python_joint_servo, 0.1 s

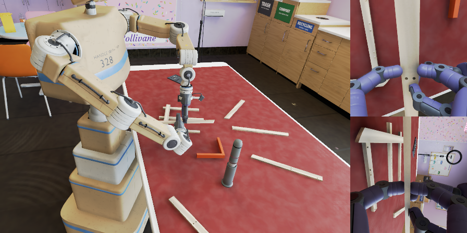R joints 60 7 -109 37 -4 67 50, 396 29 108, -28 93 -22, -6 21 98, 2, tips 0 -11 129, 0 8 130. L joints 88 4 -105 75 -60 1 -91, 428 36 109, 7 -22 -97, 29 -93 23, 18, tips 0 19 131, 0 -16 131. Torso joints 533. Base. Camera 575 -885 758, -17 81 -56, 97 24 6
right.servo_j([1.050, 0.125, -1.895, 0.639, -0.063, 1.174, 0.880])
right.gripper.move(0.002)
right.move_thumb(0.000, -0.011, 0.129)
right.move_index(0.000, 0.008, 0.130)
left.servo_j([1.529, 0.075, -1.841, 1.317, -1.054, 0.019, -1.587])
left.gripper.move(0.018)
left.move_thumb(0.000, 0.019, 0.131)
left.move_index(0.000, -0.016, 0.131)
torso.move(0.533)
base.move(0.000, 0.000, 0.000)

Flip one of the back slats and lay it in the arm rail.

right.servo_j([1.050, 0.126, -1.895, 0.639, -0.063, 1.175, 0.880])
right.gripper.move(0.000)
right.move_thumb(0.000, -0.001, 0.124)
right.move_index(0.000, -0.008, 0.120)
left.servo_j([1.530, 0.075, -1.841, 1.318, -1.055, 0.019, -1.588])
left.gripper.move(0.004)
left.move_thumb(0.000, 0.012, 0.127)
left.move_index(0.000, -0.004, 0.124)
